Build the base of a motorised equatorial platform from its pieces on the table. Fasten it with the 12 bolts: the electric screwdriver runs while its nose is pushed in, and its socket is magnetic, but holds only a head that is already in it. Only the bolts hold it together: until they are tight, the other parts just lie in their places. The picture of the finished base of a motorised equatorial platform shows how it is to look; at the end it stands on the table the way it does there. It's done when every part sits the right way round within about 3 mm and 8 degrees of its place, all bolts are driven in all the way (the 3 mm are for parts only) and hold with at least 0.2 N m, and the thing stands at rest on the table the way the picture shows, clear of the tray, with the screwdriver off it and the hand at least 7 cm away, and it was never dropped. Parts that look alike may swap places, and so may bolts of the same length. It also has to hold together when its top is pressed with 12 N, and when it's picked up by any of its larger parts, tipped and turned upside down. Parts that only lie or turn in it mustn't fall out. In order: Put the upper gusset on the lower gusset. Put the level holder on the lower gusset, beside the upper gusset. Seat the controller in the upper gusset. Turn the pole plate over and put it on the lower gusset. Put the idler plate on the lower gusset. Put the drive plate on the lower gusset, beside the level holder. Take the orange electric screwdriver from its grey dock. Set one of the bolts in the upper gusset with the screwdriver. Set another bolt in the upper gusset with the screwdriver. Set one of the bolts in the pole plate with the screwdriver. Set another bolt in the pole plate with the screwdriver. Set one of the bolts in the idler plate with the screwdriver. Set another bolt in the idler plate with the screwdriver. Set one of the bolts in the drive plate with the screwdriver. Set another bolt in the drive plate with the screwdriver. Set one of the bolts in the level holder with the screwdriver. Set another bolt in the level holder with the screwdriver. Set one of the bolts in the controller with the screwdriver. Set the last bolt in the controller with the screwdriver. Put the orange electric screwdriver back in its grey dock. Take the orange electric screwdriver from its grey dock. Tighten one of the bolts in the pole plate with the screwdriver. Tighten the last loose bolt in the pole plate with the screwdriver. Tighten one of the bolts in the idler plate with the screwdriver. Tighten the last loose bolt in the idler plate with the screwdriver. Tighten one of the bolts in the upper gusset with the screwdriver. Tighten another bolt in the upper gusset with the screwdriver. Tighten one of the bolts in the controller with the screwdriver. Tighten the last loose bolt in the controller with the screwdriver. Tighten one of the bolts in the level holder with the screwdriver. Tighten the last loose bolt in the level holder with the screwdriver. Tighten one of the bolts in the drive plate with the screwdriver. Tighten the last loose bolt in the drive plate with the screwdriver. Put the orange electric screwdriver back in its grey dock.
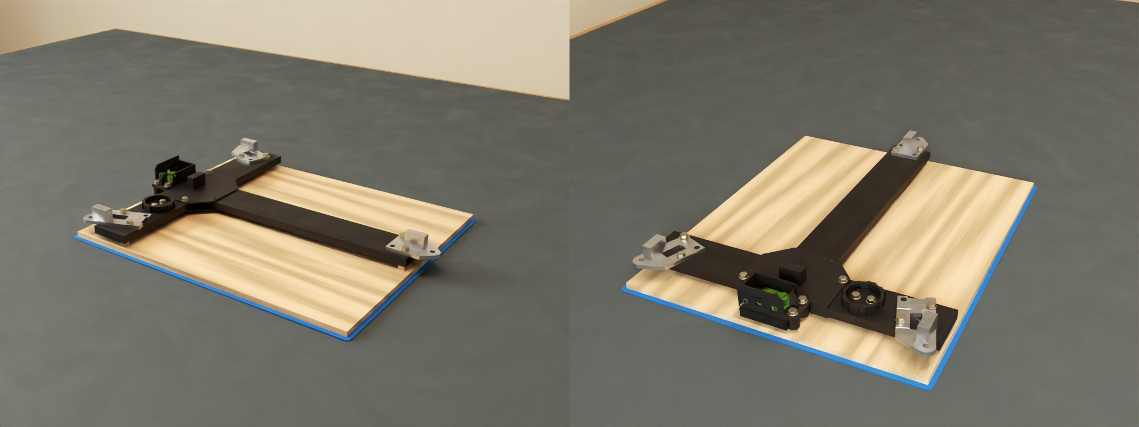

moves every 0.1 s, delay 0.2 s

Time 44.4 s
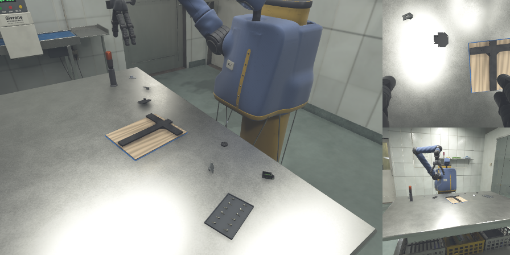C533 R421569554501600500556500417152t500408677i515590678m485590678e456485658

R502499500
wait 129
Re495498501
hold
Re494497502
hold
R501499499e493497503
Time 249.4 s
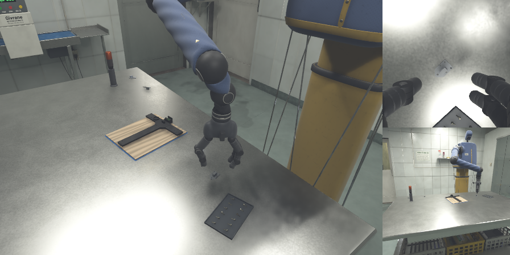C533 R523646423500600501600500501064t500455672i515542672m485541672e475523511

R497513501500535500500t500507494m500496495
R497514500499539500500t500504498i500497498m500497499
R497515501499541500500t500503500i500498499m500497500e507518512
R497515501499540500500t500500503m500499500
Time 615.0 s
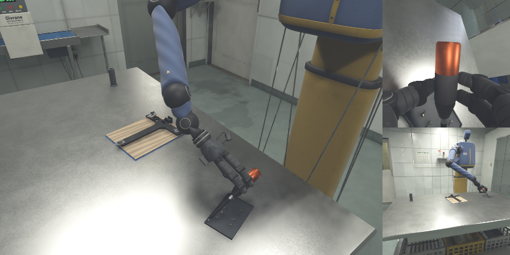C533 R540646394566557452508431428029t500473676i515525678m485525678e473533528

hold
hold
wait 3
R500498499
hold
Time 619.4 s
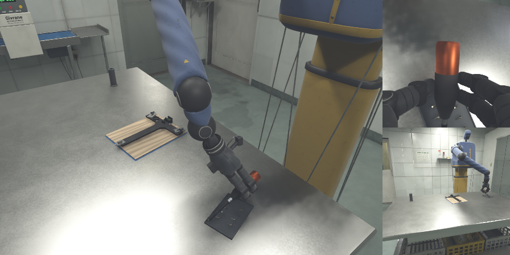C533 R540647392549587503544479413029t500473676i515525678m485525678e479510479

R502498498515492509500
R502498498514492509500
R502498497514493510500
R503499498514493510500
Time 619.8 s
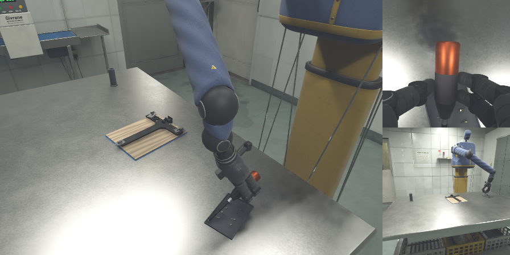C533 R540647392536590526555503417029t500474676i515525678m485525678e492504457

R503498498512493509500
R503498499510494507500
R501498500504498503500
R500498501497502498500
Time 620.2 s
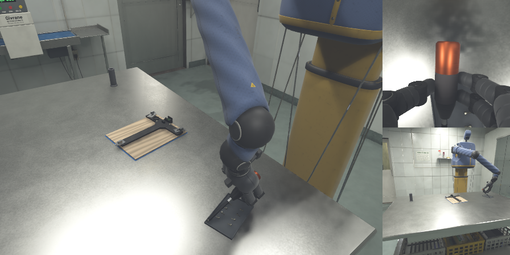C533 R540647392521586546562525425029t500474676i515525678m485525678e511503438

R498498503492504495500e471497523
R499498504490506493500
R499498503488507492500
R499498503488507492500
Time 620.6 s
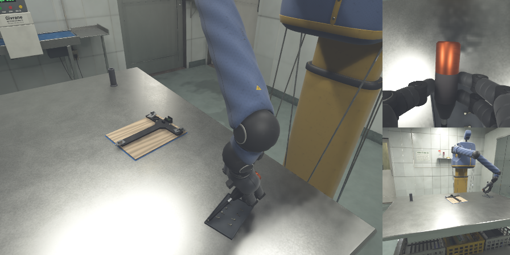C533 R540647392524588542561521423029t500474676i515525678m485525678e505502443

R499497502489506493500
R500497501491505494500
R501497500494503496500
R502496500
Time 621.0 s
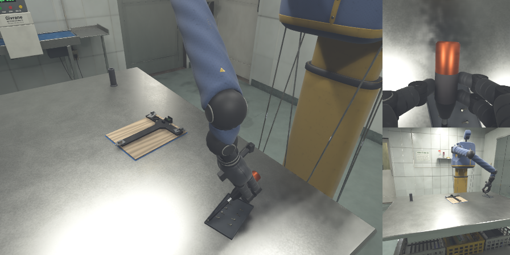C533 R540646392534590527555504417029t500474676i515525678m485525678e493504456

R504494500500501499500
R505492499e500496498
R507492498
R509493497
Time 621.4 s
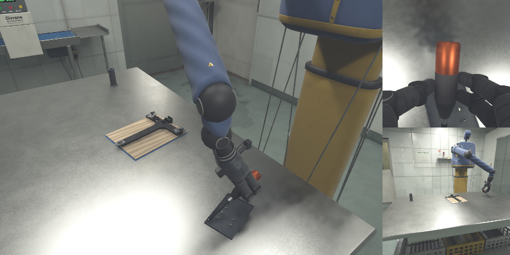C533 R541645392539590521553498415029t500474676i515525678m485525678e488504462

R508495497t500520493
R507496498
hold
hold
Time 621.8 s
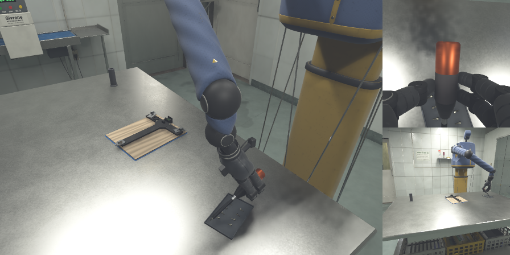C533 R543643391539590521553497415029t500474676i515525678m485525678e489503461

hold
hold
hold
hold
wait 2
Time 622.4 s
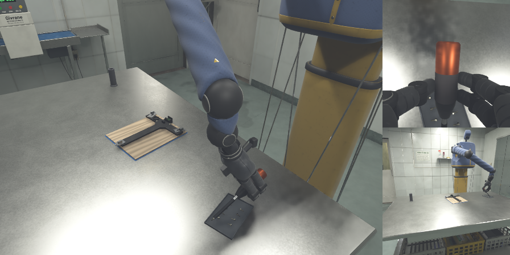C533 R544643391539590521553497415029t500474676i515525678m485525678e489503461

hold
hold
hold
hold
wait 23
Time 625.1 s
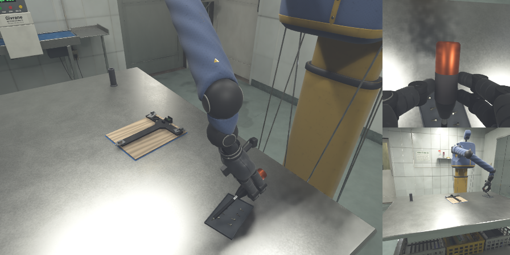C533 R544643391539590521553497415029t500474676i515525678m485525678e489503461

hold
hold
hold
hold
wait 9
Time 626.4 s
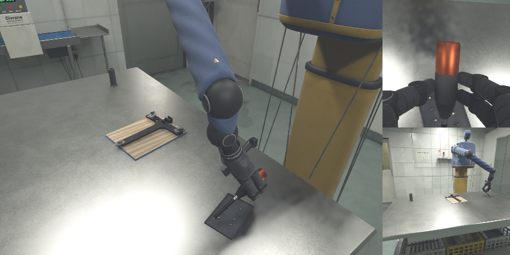C533 R544643391539590521553497415029t500474676i515525678m485525678e489503461

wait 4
R501495499
R501492499
R501486500
R500481502
R495478504499502500500
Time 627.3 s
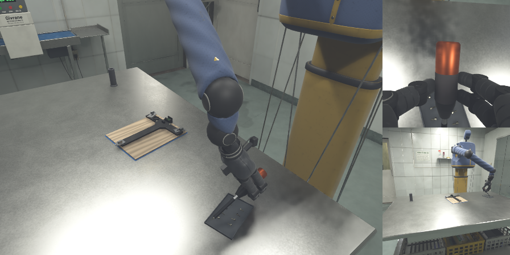C533 R544642391539590521553497415029t500474676i515525678m485525678e489502461

R490477507498505499500
R482479513496509498500e474491536
R475483519495511497500
R469486523494514496500i500483494e467494558
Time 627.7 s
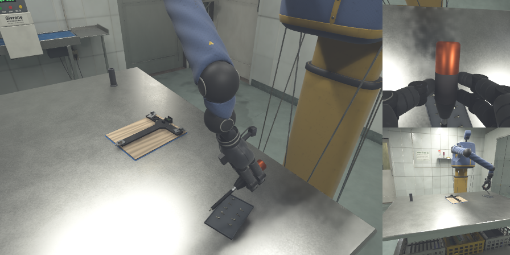C533 R541632393540590517548495413029t500474676i515525678m485525678e480496472

R467490526494516495500
R465491526493516495500e472504572
R465491527493516494500
R464491528493516493500e482508575
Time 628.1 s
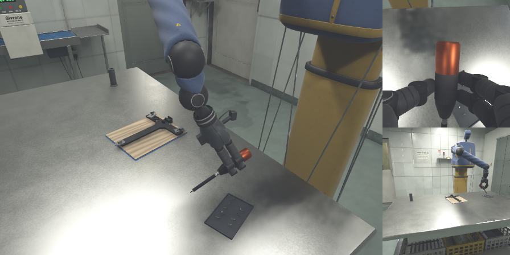C533 R527627403547588500528485405029t500473676i515525678m485525678e466496500

R462493529493516492500
R461493529493516492500
R462493529493516491500e497509569
R462492527494516490500
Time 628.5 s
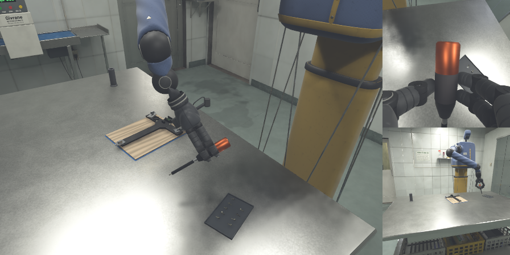C533 R512624413552583481506475403029t500473676i515525678m485525678e461498525

R461492527494515489500
R462493527494514489500
R461493528494514488500e508511550
R461493528494514487500
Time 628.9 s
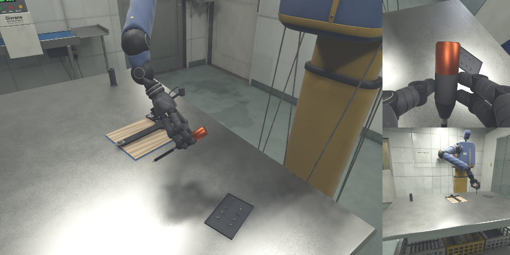C533 R495621425557572461479467408029t500473676i515525678m485525678e461502554

R461492528494513487500
R462491529494512486500e511511532
R463491529494511485500
R463491529494511484500
